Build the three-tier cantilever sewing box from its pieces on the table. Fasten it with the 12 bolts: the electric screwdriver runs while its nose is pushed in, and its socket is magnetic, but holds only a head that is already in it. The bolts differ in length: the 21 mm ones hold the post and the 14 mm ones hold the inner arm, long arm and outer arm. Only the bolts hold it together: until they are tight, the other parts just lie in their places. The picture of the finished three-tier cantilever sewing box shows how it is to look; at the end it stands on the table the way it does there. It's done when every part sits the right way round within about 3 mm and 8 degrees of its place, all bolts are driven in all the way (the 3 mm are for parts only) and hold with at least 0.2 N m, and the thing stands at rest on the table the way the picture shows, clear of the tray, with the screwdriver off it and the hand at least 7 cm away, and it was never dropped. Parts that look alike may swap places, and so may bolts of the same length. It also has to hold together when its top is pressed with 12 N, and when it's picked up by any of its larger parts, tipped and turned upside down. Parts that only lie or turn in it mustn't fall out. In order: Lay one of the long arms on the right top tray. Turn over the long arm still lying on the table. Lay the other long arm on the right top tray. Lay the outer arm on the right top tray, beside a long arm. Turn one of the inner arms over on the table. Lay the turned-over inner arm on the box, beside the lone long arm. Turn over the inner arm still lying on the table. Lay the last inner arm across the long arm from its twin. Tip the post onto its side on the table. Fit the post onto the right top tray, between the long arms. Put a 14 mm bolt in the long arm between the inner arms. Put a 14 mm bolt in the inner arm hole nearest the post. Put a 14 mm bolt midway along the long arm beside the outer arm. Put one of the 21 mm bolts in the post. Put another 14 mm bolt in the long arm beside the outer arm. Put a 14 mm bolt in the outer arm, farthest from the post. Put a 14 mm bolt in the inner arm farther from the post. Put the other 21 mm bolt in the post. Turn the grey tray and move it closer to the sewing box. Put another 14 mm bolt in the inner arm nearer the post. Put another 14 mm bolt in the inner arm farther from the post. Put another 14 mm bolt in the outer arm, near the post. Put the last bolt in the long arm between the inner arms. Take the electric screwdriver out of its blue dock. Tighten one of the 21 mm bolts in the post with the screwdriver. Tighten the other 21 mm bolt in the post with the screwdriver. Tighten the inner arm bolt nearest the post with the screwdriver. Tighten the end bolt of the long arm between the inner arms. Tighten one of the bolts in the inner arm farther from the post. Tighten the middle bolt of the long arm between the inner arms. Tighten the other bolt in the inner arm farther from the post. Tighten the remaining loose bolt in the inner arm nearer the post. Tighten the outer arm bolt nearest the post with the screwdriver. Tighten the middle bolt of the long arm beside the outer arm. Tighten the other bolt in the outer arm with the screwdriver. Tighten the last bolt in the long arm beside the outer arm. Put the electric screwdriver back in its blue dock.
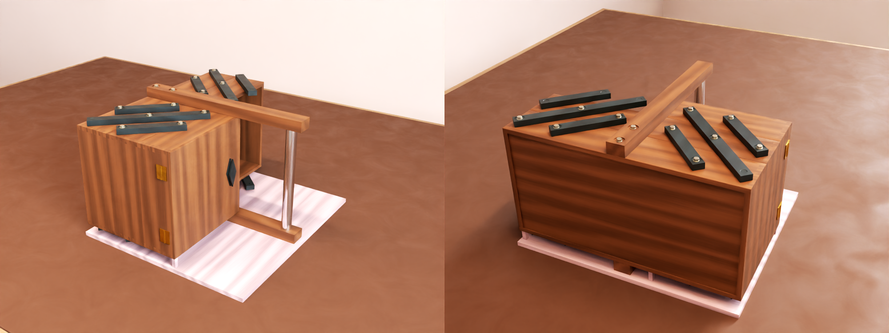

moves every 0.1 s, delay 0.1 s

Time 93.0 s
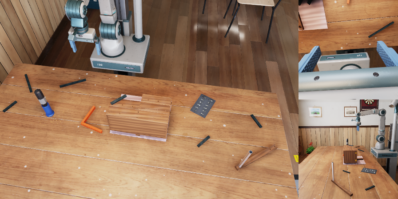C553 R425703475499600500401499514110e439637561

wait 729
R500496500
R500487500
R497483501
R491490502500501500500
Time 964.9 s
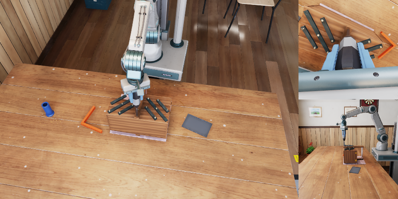C553 R486714412499600500407499464034e498633496

hold
hold
R500503500
hold
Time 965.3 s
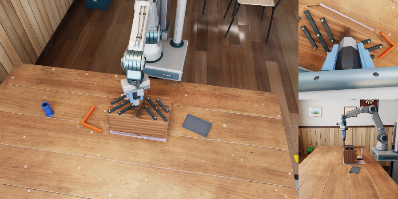C553 R486714412499600500407499464034e498633496

hold
R500503500
hold
hold
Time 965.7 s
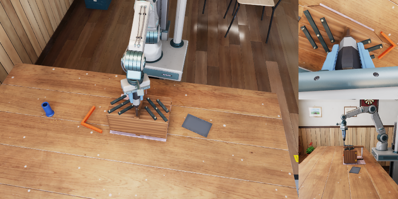C553 R486715412499600500407499464034e498633496

R500503500
hold
hold
R500503500
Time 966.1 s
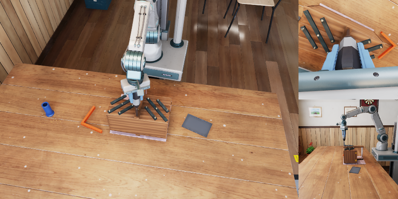C553 R486715412499600500407499464034e498633496

hold
hold
hold
R500503500
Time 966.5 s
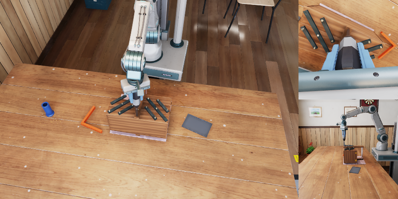C553 R486715412499600500407499464034e498633496

hold
hold
R500503500
hold
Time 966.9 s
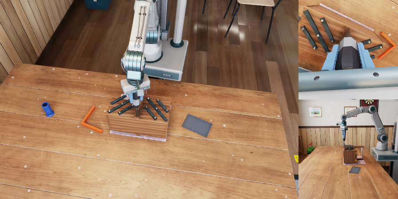C553 R486715412499600500407499464034e498633496

hold
R500503500
hold
hold
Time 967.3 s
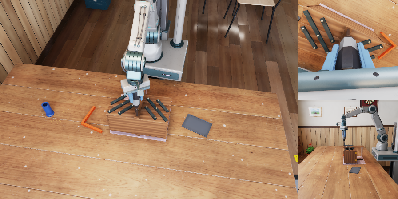C553 R486715412499600500407499464034e498633496

R500503500
hold
hold
R500503500
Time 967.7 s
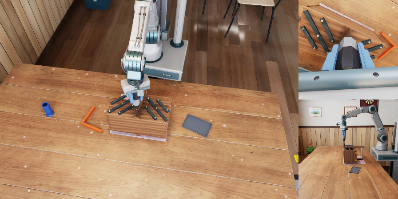C553 R486715412499600500407499464034e498633496

hold
hold
R500503500
hold
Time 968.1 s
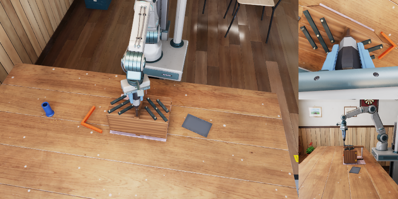C553 R486715412499600500407499464034e498633496

R500503500e504501498
R500504500
hold
R500504500
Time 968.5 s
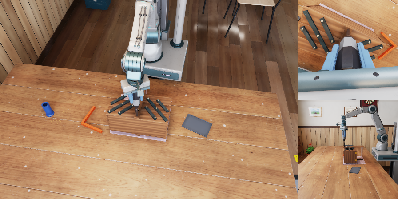C553 R486716412499600500407499464034e499633496

hold
hold
hold
hold
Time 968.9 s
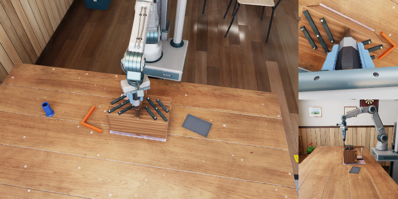C553 R486716412499600500407499464034e499633496

hold
hold
R500504500
R500506500
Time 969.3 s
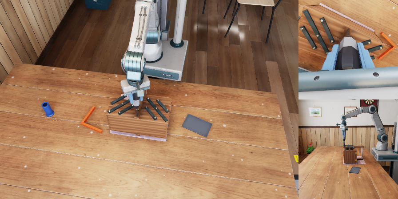C553 R486716412499600500407499464034e499633496

hold
hold
hold
hold
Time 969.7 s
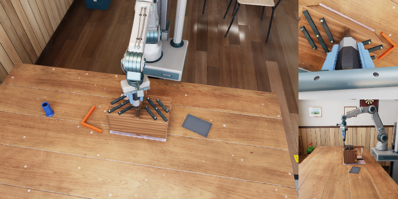C553 R486716412499600500407499464034e499633496

hold
hold
hold
hold
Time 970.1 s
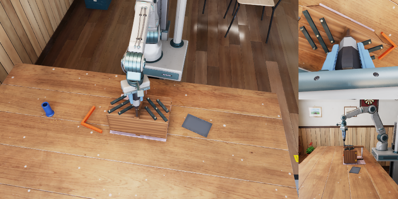C553 R486716412499600500407499464034e499633496

hold
hold
hold
R500503500
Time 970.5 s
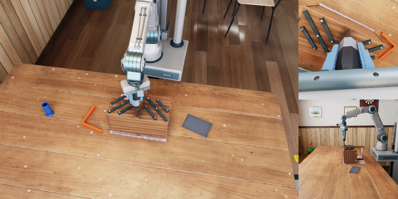C553 R486716412499600500407499464034e499633496

R500496501
R501489502
R502486506
R503484512
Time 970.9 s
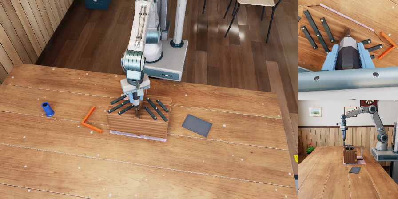C553 R486714412499600500407499465034e499633496

R503490516
R503496517
R502501514
R501501510
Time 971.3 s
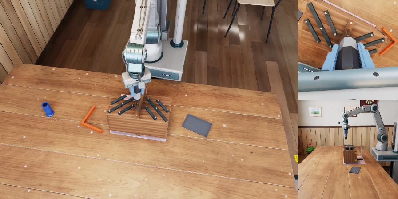C553 R488711418499600500407499465034e499630502

hold
R500499501
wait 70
R500499500
R500500500
R500501500
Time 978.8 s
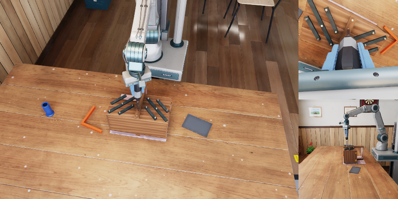C553 R488712420499600500407499465034e499630504

R500502500
R500502500
hold
R500500501
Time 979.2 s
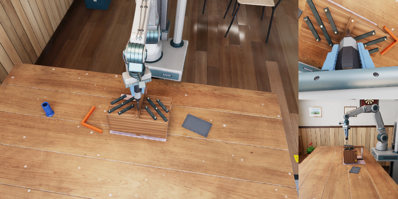C553 R488713420499600500407499465034e499630504

R500501501
hold
R500502500
R500503500
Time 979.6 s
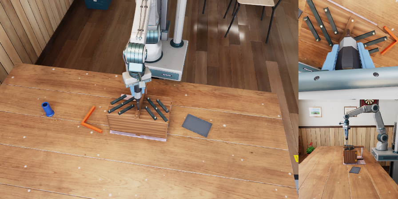C553 R488713420499600500407499465034e499630504

R500503500
R500503500
R500504500
R500505500
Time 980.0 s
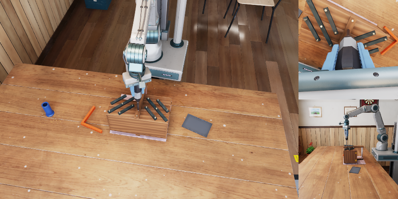C553 R488713420499600500407499464034e499630504

hold
R500503500
R500504500
hold
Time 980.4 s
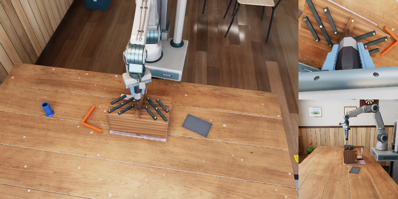C553 R488714420499600500407499464034e499630503

hold
R500503499
hold
hold
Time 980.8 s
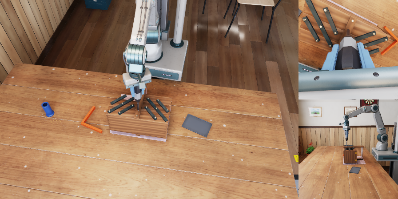C553 R488714420499600500407499464034e499630503

R500503500
hold
hold
hold
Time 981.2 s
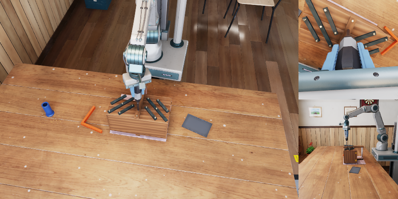C553 R488714420499600500407499464034e499630503

R500503500
hold
hold
R500503499
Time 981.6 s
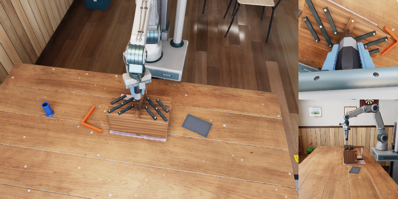C553 R488715420499600500407499464034e499630503

hold
R500503500
R500504500
hold
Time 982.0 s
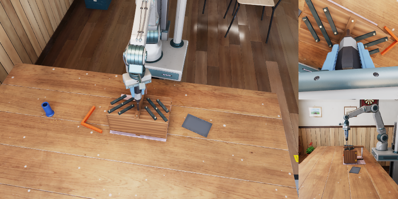C553 R488715420499600500407499464034e499630503

hold
hold
hold
hold
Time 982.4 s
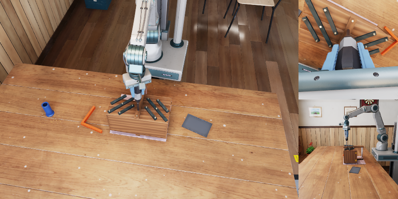C553 R488715420499600500407499464034e499630503

hold
hold
R500504500
hold
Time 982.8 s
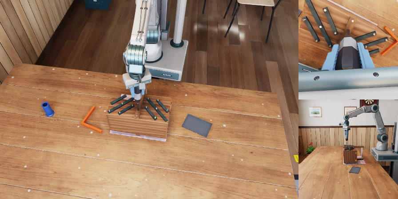C553 R488715420499600500407499464034e499630503

hold
hold
hold
hold
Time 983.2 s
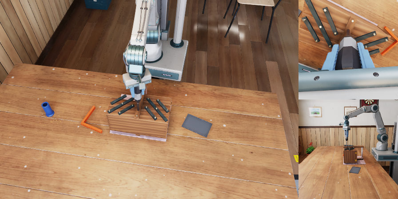C553 R488715420499600500407499464034e499630503

hold
hold
hold
hold
